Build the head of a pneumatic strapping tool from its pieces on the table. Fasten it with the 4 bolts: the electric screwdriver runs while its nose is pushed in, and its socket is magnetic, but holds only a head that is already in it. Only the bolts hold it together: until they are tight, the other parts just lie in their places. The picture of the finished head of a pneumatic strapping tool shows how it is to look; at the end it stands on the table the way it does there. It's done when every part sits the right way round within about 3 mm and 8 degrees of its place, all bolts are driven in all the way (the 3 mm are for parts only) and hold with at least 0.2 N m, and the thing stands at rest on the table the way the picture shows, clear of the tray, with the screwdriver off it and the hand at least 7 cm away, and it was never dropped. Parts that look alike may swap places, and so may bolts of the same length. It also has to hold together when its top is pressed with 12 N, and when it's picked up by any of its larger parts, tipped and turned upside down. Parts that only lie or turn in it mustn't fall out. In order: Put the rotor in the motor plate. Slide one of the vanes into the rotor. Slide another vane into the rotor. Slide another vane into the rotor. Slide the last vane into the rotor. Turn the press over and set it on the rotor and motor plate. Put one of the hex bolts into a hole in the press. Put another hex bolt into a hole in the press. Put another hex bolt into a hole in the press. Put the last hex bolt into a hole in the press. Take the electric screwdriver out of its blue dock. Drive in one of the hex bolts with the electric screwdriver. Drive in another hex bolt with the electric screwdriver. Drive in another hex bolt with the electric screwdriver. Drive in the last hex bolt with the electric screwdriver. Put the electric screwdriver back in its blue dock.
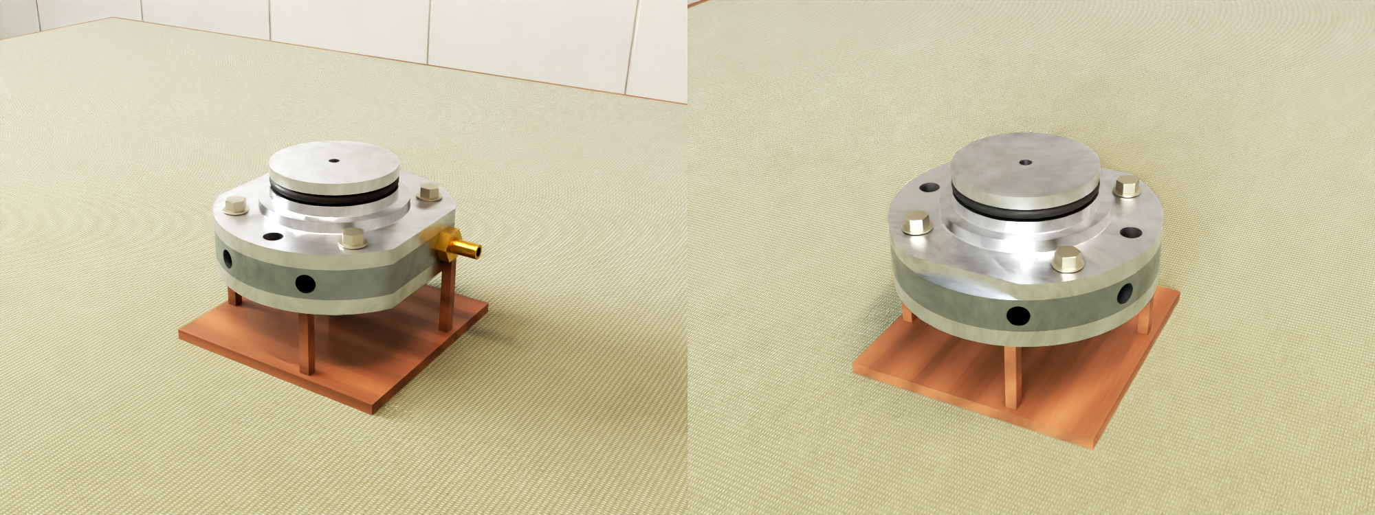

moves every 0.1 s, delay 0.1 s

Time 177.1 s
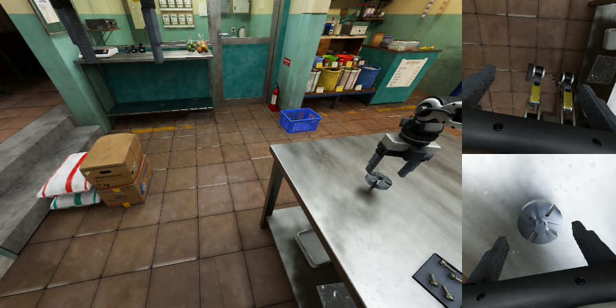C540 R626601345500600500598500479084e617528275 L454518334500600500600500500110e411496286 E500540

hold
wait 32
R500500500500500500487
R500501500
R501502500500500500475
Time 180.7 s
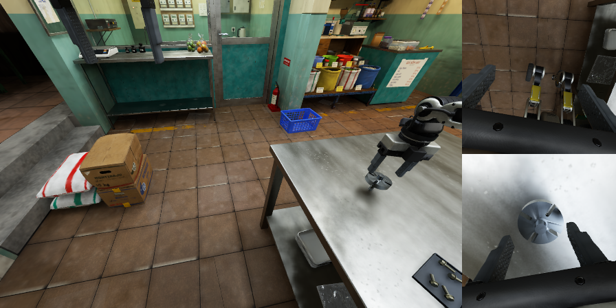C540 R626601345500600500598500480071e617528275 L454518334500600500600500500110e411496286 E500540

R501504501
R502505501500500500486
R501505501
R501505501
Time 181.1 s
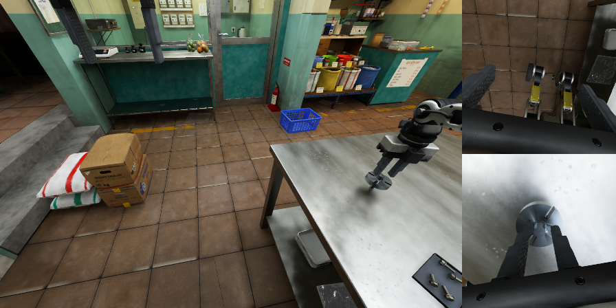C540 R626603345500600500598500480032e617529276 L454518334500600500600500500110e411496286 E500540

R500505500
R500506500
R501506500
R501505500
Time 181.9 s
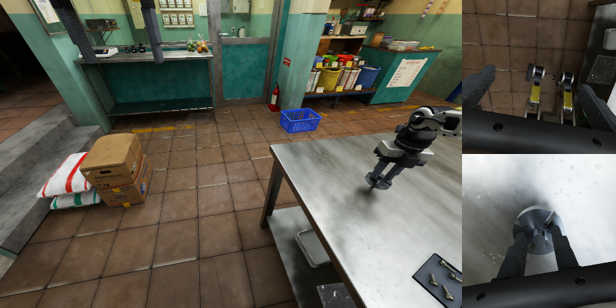C540 R626607345500600500598500480032e616531277 L454518334500600500600500500110e411496286 E500540

R500501500
hold
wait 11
R500500500500500500468
hold
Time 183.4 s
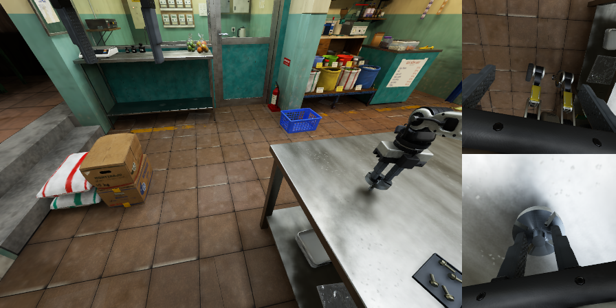C540 R626608345500600500598500480032e616531277 L454518334500600500600500500110e411496286 E500540

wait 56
R500499500
R500496500
R499490498
R495482496
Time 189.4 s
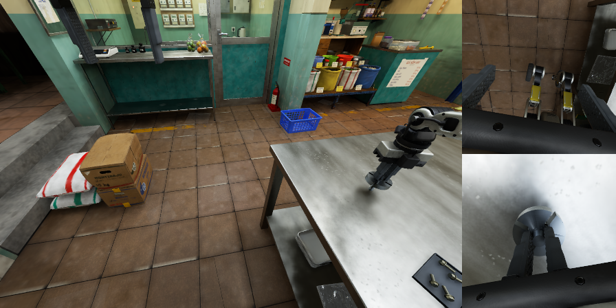C540 R626607345500600500598500480016e616531277 L454518334500600500600500500110e411496285 E500540

R490476490
R483474482
R477474473
R473474467
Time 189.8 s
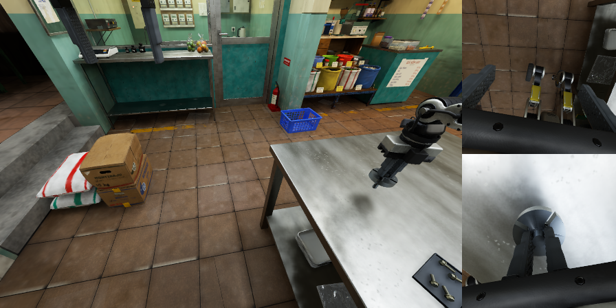C540 R622599340500600500598500480016e620527270 L454518334500600500600500500110e411496285 E500540

R471475465
R469476463
R469477462
R470477463
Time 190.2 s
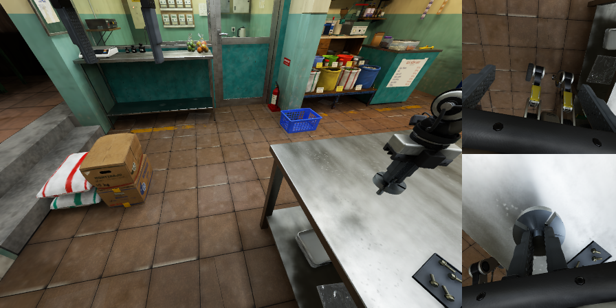C540 R610589325500600500598500480016e627526255 L454518334500600500600500500110e411496286 E500540

R473478466
R477480471
R482485478
R489490486
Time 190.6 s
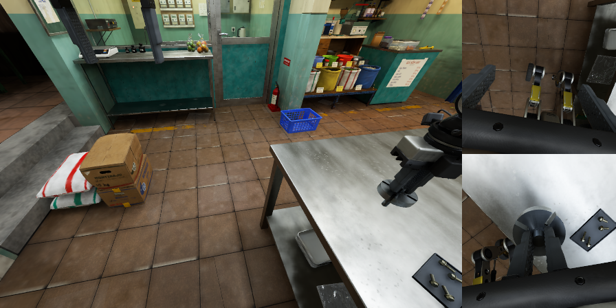C540 R599580311500600500598500480016e630529246 L454518334500600500600500500110e411496286 E500540

R495495493
R498497498
hold
hold
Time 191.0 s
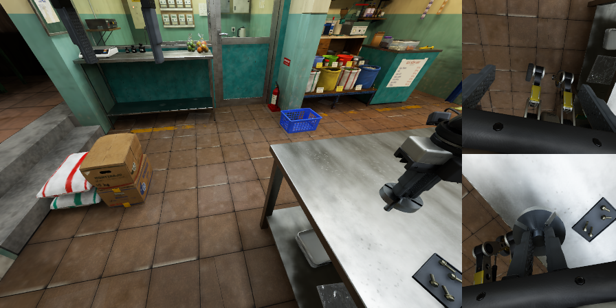C540 R596578307500600500598500480016e630529244 L454518334500600500600500500110e411496286 E500540

R500499500
hold
B500500502
R497498503500499500500 L496500498500499500500 B500500513
R490498510500497500500e497489513 L488500495500497500500 B500500530
R482498517500495500500 L478500491500495500500 B500500545
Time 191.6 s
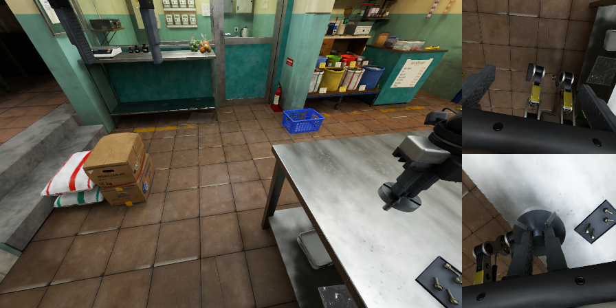C540 R595578308499600500598501481016e630529243 L453518333500600500600500502110e411496286 E500540

R480498518500494499500 L475501490500494500500e482501486 B500500550
R487499511e494491516 L484501492 B500500542
R500498500501500500500 L501499499500500500500 B500500525
R514498488501504501500 L517498507500504500500 B497500508
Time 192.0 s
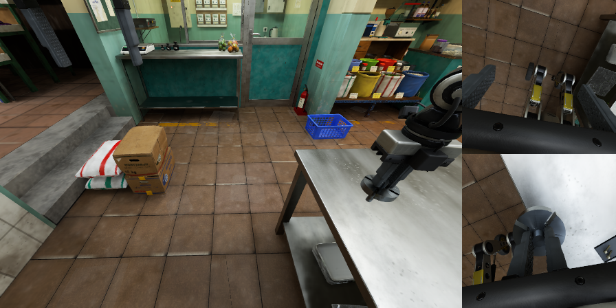C540 R589578314501600499599499487016e628524252 L445519330500600500600500508110e405496281 E500540

R520499481500506501500 L524500510500506500500 B490500499
R517498483500505500500 L521500507500505500500 B480500498
R508497489500503500500 L511499503 B468500499
R502498495 L503499501500501500500 B458500500
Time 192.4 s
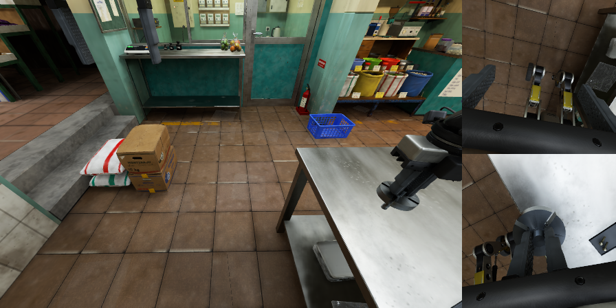C540 R595578307500600500598500480016e630528246 L453519333500600499600500501110e410495286 E500540

B450500500
B443500500
R500498499 B438500499
L500499498 B434500499
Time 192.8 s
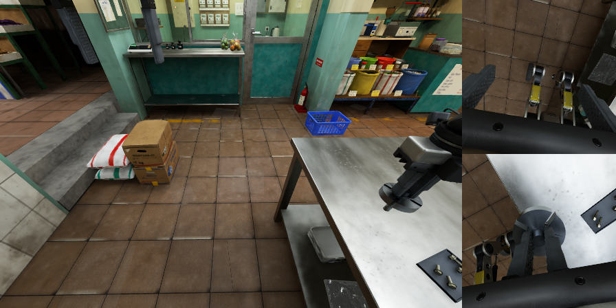C540 R596578307500600499598500480016e630529247 L454519334500600499600500500110e411495289 E500540

R501498499 L501500499 B433500499
B433500500
R499498500 L499500500 B435500500
B439500499
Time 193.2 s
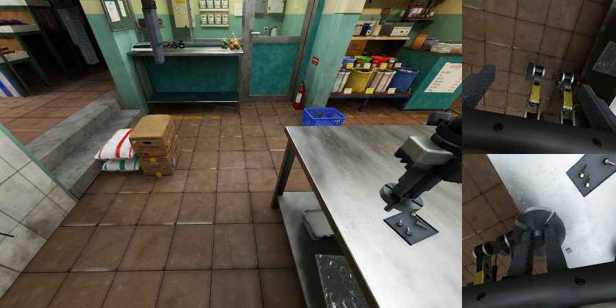C540 R596578307500600500598500480016e630529247 L454519334500600499600500500110e411495289 E500540

R500499500 L500500500 B445500499
B453500499
R500499501 B461500500
L499501501 B471500500
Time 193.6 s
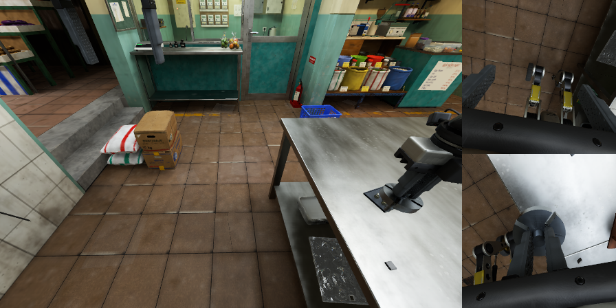C540 R596578307500600500598500480016e630529246 L454518334500600500600500500110e411495288 E500540

B481500500
B492500499
R501499500 L501501502 B499500493
R505499495500502500500 L507500504500502500500 B501500481
